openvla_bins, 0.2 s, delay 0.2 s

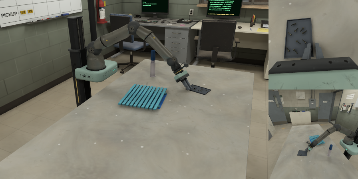R 383 -11 1679, 52 85 -8, -65 33 -68, 13. Base. Camera 725, -2 -91 -42

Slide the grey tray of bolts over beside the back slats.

128 121 125 128 128 128 27 128 128 128
